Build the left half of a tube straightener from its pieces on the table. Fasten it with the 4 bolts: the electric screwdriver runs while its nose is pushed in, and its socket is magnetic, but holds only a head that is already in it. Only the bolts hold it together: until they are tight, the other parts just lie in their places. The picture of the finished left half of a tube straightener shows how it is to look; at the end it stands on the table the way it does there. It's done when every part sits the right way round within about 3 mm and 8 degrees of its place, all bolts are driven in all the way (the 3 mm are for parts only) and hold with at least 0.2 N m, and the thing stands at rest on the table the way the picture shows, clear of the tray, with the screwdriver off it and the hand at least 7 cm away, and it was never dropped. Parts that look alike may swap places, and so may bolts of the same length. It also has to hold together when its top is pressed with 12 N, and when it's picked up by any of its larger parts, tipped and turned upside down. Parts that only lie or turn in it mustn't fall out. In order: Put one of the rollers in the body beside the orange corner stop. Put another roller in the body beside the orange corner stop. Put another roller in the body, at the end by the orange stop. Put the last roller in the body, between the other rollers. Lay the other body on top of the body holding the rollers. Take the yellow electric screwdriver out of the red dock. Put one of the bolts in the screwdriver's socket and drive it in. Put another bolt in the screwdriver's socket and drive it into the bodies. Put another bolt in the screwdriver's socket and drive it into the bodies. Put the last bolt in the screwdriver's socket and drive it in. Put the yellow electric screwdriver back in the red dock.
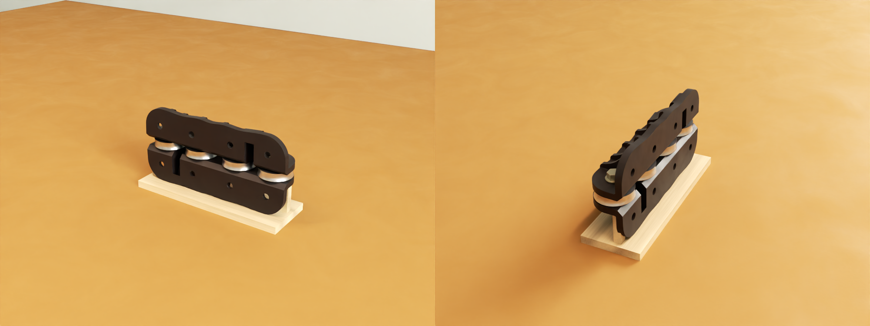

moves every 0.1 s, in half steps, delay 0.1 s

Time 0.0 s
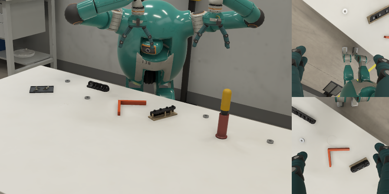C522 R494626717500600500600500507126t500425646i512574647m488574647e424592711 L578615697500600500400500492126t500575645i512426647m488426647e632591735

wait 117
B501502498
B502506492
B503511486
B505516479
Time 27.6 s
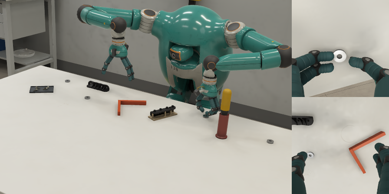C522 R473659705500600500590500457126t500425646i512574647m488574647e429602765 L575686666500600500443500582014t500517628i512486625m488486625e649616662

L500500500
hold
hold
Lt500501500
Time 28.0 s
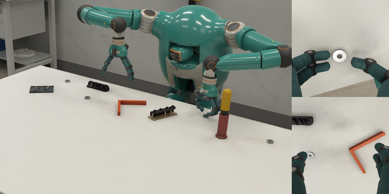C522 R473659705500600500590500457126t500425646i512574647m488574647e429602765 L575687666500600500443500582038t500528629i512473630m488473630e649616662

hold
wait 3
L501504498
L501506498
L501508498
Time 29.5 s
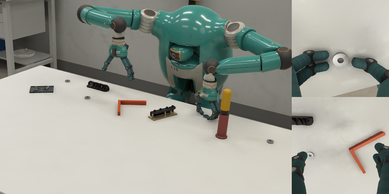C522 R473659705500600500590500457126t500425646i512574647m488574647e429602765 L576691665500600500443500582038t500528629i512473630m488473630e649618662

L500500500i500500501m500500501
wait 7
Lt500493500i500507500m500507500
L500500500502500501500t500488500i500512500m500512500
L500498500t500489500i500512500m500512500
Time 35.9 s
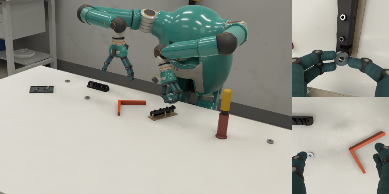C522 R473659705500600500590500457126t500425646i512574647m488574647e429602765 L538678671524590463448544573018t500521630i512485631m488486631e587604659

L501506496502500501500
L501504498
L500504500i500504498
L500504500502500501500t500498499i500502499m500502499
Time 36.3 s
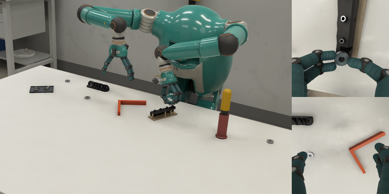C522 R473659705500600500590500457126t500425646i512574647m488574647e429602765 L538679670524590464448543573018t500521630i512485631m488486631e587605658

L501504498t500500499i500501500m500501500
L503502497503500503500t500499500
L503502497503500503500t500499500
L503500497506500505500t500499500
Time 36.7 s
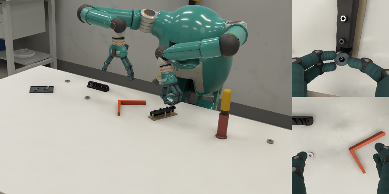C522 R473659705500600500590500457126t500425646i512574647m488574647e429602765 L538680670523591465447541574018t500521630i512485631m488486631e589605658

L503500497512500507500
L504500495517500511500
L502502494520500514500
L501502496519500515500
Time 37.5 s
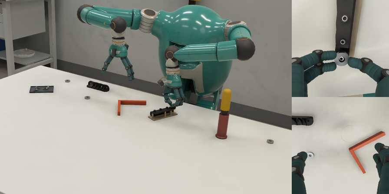C522 R473659705500600500590500457126t500425646i512574647m488574647e429602765 L538680669504600491442510581018t500521630i512486631m488486631e606608654

L503500497521500515500
L501502498520500514500t500498499
L500502500517500511500m500501499
L500504500509500508500
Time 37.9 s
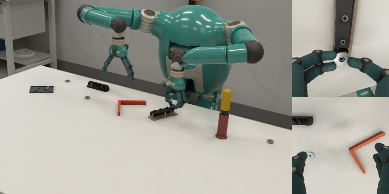C522 R474659705500600500590500457126t500425646i512574647m488574647e429602765 L538681669495600505442493581018t500521630i512485631m488486631e614611654

L500504500502500501500
L499504502497500497500t500498498i500501499
L499502502m500501499
hold
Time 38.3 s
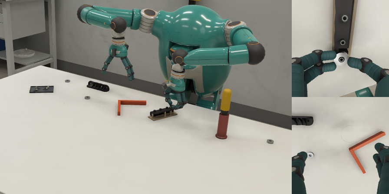C522 R473659705500600500590500457126t500425646i512574647m488574647e429602765 L538681669495600505442493581018t500521629i512485631m488486631e614611654

hold
Lm500502499
hold
Lt500507500i500491499m500491499
Lt500513501i500484499m500484499
hold
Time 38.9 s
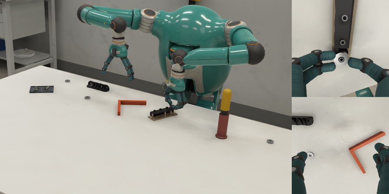C522 R473659705500600500590500457126t500425646i512574647m488574647e429602765 L538681669495600505442493581030t500526629i512478630m488479630e614611654

Lt500504501i500492500m500492501
Lt500499500i500498500
Li500501500
hold
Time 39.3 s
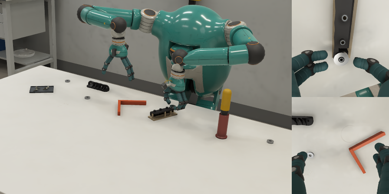C522 R473659705500600500590500457126t500425646i512574647m488574647e429602765 L538681669495600505442493581042t500530630i512471630m488471631e614611654

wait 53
L500498500
L503490500
L509480495500494500500t500499499
L523472488500482500500t500496499i500502500m500503499
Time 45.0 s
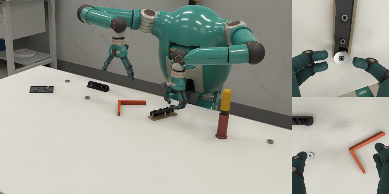C522 R473659705500600500590500457126t500425646i512574647m488574647e429602765 L539679669495600505441493580042t500530630i512471630m488471631e615610654

L540468479501468498500t500493497i500505499m500506498
L562472471503452500500t500491497i500507498m500508498e571472508
L582480469503438500500t500501501i500500501m500500501
L596486477503428497500
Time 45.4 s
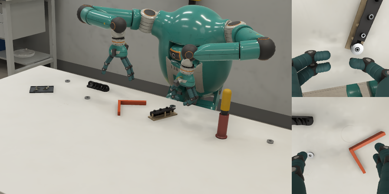C522 R473659705500600500590500457126t500425646i512574647m488574647e429602765 L552674663493600504417492556029t500523628i512476629m488477629e630605656

L601492486503426497500
L606498493503426497500i500498500
L608500497503426497500t500501500m500499500
L608500500503424497500
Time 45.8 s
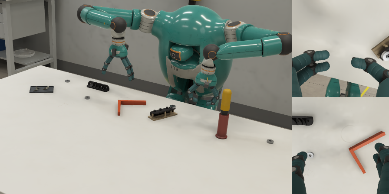C522 R473659705500600500590500457126t500425646i512574647m488574647e429602765 L574673661493600502400493503037t500528630i512473631m488474631e652601664

L605500500503424497500
L605502500503426497500
L602502498503428497500
L589498485503430497500
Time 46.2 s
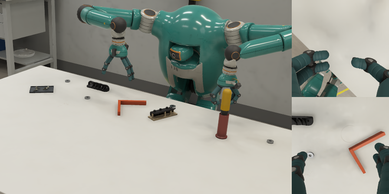C522 R474659705500600500590500457126t500425646i512574647m488574647e429602765 L597673661494600500414495450038t500528630i512473630m488473631e670594679

L576498466503432497500
L558500441503430497500
L543502421501426498500
L533500406501426498500
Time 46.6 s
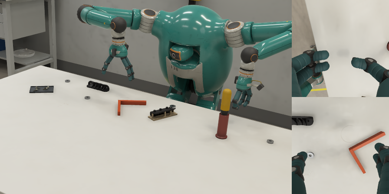C522 R473659705500600500590500457126t500425646i512574647m488574647e429602765 L610673649496600499451497413038t500528630i512473630m488473631e675592685

L529500397503426497500
L525500396503426497500e471512463
L528506402500426497500
L538514412500428497500
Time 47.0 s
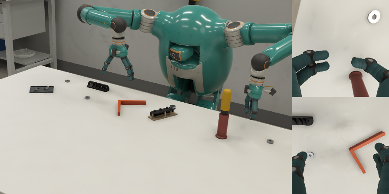C522 R473659705500600500590500457126t500425646i512574647m488574647e429602765 L616673627498600499505499400038t500528630i512473630m488473631e669595678

L549526427501430496500
L554536443500438497500
L551542462500448497500
L539542477498464499500
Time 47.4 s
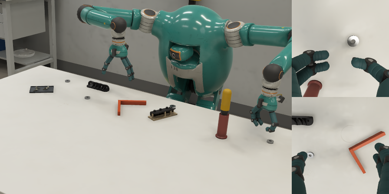C522 R474659705500600500590500457126t500425646i512574647m488574647e429602765 L627680615500600500550500413038t500528630i512473630m488473631e666599675

L521536486498480499500
L509526495
L501514498
L500506500
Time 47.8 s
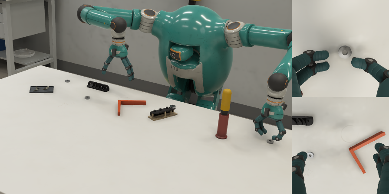C522 R473659705500600500590500457126t500425646i512574647m488574647e429602765 L630686613501600500557499418038t500528630i512473630m488473631e666601674

hold
hold
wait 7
L504502498
L509506495
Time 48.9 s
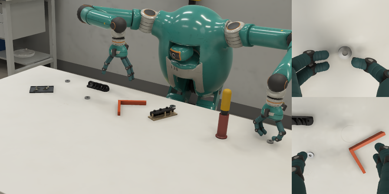C522 R473659705500600500590500457126t500425646i512574647m488574647e429602765 L630686613501600499557499418038t500528630i512473630m488473631e666602674

L511508493
L509508495502500501500
hold
hold
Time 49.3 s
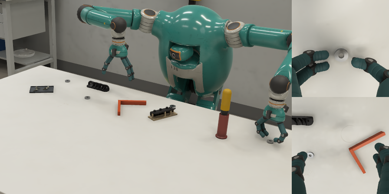C522 R473659705500600500590500457126t500425646i512574647m488574647e429602765 L633688612500600500557500418038t500528630i512473630m488473631e665602673

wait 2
L500500500
hold
L500502500
L500506500
L500510500
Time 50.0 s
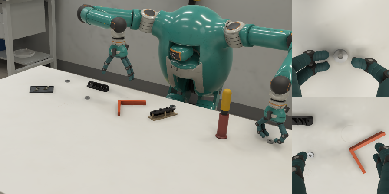C522 R473659705500600500590500457126t500425646i512574647m488574647e429602765 L632688612500600500557500418038t500528630i512473630m488473631e665603673

L500512500
L500512500
L500512500
L503510500
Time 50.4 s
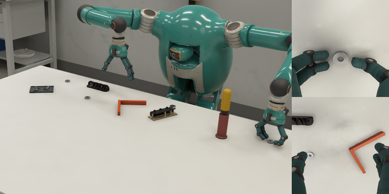C522 R473659705500600500590500457126t500425646i512574647m488574647e429602765 L632691612500600500557500418038t500528630i512473630m488473631e665604673

L503508500
L500500500
hold
hold
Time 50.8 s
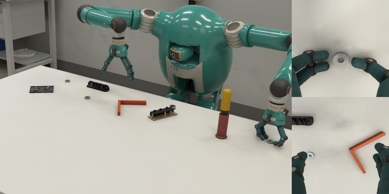C522 R473659705500600500590500457126t500425646i512574647m488574647e429602765 L632691612500600500557500418038t500528629i512473630m488473630e665604673

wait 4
L503500500t500492500i500507500m500507500
L503498500t500488500i500512500m500512500
L501496498t500489500i500512500m500512500
Lt500498500i500504500m500501500
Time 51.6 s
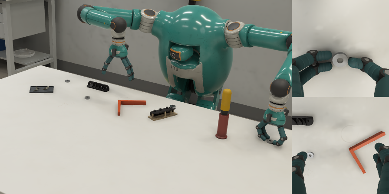C522 R474659705500600500590500457126t500425646i512574647m488574647e429602765 L633690612500600500557500418020t500518630i512481631m488482631e665604673

Lt500503499i500499499m500499499
Lt500502498i500501498m500500498
Lt500499499i500503499m500503499
Lt500497499i500503499m500504499
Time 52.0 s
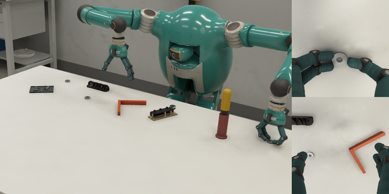C522 R473659705500600500590500457126t500425646i512574647m488574647e429602765 L633690612500600500557500418021t500520628i512482630m488482630e665604673

hold
Lt500497499i500503499m500503499
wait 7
L500498500
L500488500
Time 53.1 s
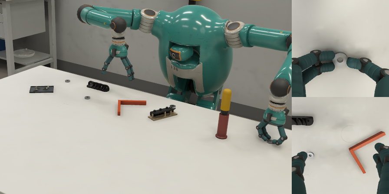C522 R473659705500600500590500457126t500425646i512574647m488574647e429602765 L633690612500600500557500418019t500519629i512483630m488483630e665603673

L496476502m500504499
L488464506502500501500
L476456511503500503500
L461446523505500504500
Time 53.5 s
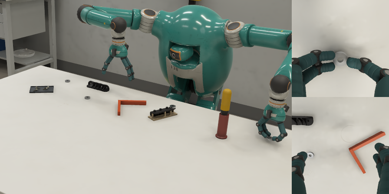C522 R474659705500600500590500457126t500425646i512574647m488574647e429602765 L631684613500600501557501418019t500519629i512483630m488484630e666601674

L450444539507500503500t500496499
L445454556509500505500
L446472570511500506500
L452486585509500508500
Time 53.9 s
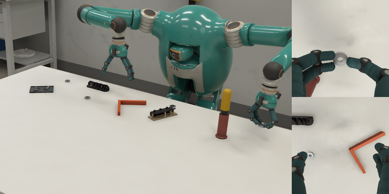C522 R473659705500600500590500457126t500425646i512574647m488574647e429602765 L620674622496600506557507418019t500519630i512483630m488484630e668597676

L460494594509500508500
L469498593509500508500
L468498590511500506500t500496498
L466498590511500506500
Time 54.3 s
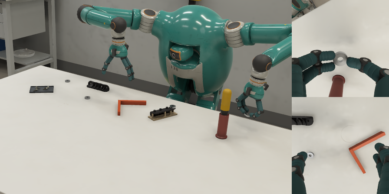C522 R474659705500600500590500457126t500425646i512574647m488574647e429602765 L612673642491599512557514419018t500519630i512483630m488484630e672594682

L456498586511500506500i500502500
L443498567511500509500
L426500541511500509500
L412502514511500506500e453520447
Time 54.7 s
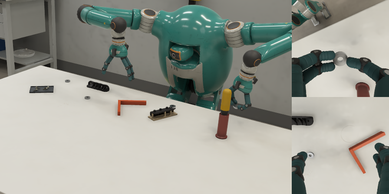C522 R474659705500600500590500457126t500425646i512574647m488574647e429602765 L601672658487597519556523420018t500519630i512483630m488484630e671595680

L403502496511500506500
L398498492509500508500
L397498494508500506500
L397496494508500506500
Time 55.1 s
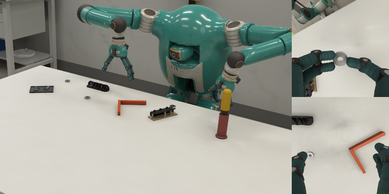C522 R473659705500600500590500457126t500425646i512574647m488574647e429601765 L580672658482595526554531422018t500519630i512483631m488484630e656601667

L395498493509500508500e418522455
L394500491509500508500
L394502494508500506500
L398504505508500506500
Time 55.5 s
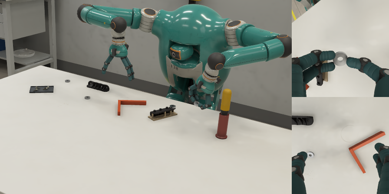C522 R473659705500600500590500457126t500425646i512574647m488574647e429601765 L557672657478592532553539425018t500519630i512483631m488484630e638607658

L403504515507498508500
L413508525507498508500
L429514527505500507500
L453518524t500496497
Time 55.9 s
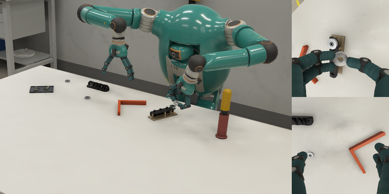C522 R473659705500600500590500457126t500425646i512574647m488574647e429601765 L535674661474589538551546427018t500519630i512484631m488484630e623612655

L476518517502500501500
L491512508
L497508503
L502506501
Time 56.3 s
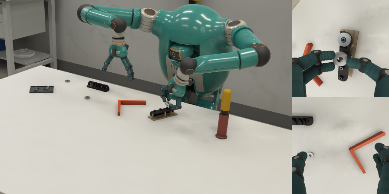C522 R474659705500600500590500457126t500425646i512574647m488574647e429601765 L532676664473588538551547428018t500519629i512483631m488483631e620614654

L502506501t500497498
L501504498
hold
hold
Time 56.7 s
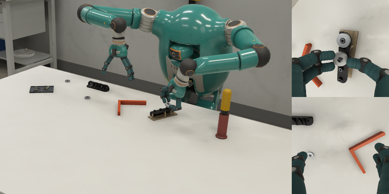C522 R473659705500600500590500457126t500425646i512574647m488574647e429601765 L532677664473588538551547428018t500519629i512483631m488483631e620614654

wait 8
Lt500497499i500503499
hold
hold
hold
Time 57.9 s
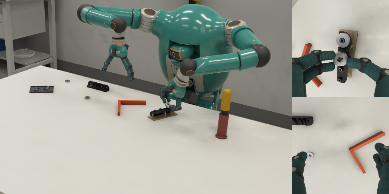C522 R473659705500600500590500457126t500425646i512574647m488574647e429601765 L532677664473588538551547428018t500519629i512484631m488484631e620614654

Li500502499
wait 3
L500502500t500495498i500503499m500504498
L500504500501500498500
L498506499504500498500
L498506499505502497500
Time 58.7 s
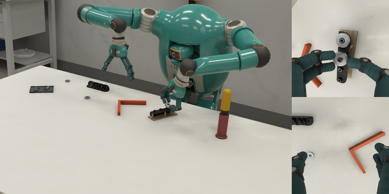C522 R474659705500600500590500457126t500425646i512574647m488574647e429601765 L532678664474588539551547428018t500519629i512484631m488484631e620615654

L500506500505502497500
L500506500e494498498
L500508500t500497499i500502499m500503499
L499504502t500499500i500501500m500501500
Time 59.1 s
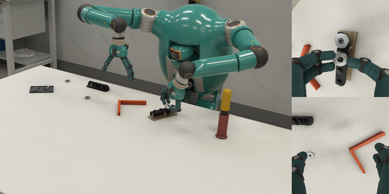C522 R474659705500600500590500457126t500425646i512574647m488574647e429602765 L532679664476587542551548429018t500519630i512484631m488484631e618615654

L499498502498500499500t500499500i500501500m500501500
L499500502497500497500t500500499i500501500m500501500
L497500503495500496500i500500499m500500499
L497500503493500497500i500500499m500500499
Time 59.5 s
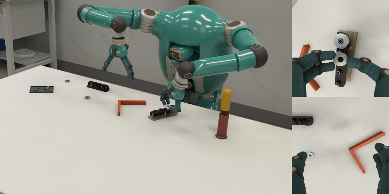C522 R473659705500600500590500457126t500425646i512574647m488574647e429601765 L532680664477588541552547428018t500519630i512484631m488484631e617614654

L497500503489500494500t500499500i500500499
L499502504485500490500i500500501
L497500503480500486500
L497500503479500485500
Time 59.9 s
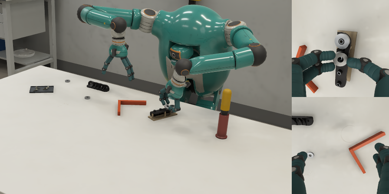C522 R474659705500600500590500457126t500425646i512574647m488574647e429601765 L532680664482593532554537424019t500519629i512484631m488483630e614611654

L497500503477500484500
L497500503477500484500
L496498505477500484500i500500499m500501500
L497500503477500484500m500501501
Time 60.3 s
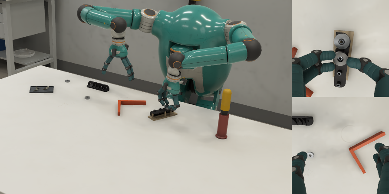C522 R473659705500600500590500457126t500425646i512574647m488574647e429601765 L531680665493598516557517420019t500519630i512484631m488483630e607606654

L497502503479500485500t500499500
L497502503480500486500
L499504502486500489500
L500504500
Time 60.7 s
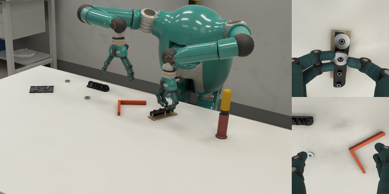C522 R473659705500600500590500457126t500425646i512574647m488574647e429601765 L531680665504600501558498419019t500519630i512483631m488484631e600603655

L501506498502500501500
hold
Lm500500499
hold
